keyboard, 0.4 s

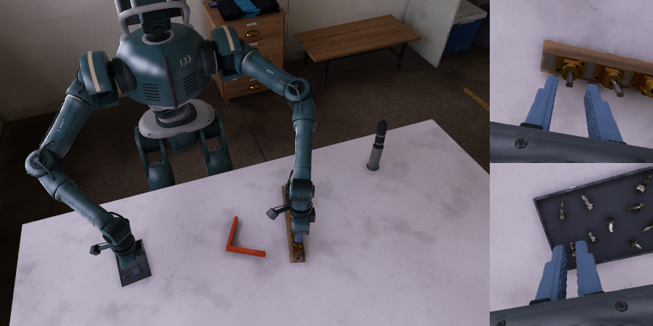R -402 1086 598, 0 100 0, -37 0 93, 11. L 113 1025 669, 0 100 -1, 0 1 100, 30. Base. Camera 1123, -4 72 69, 100 5 0

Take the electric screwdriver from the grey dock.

L> d39 r45 w39 e19 z30
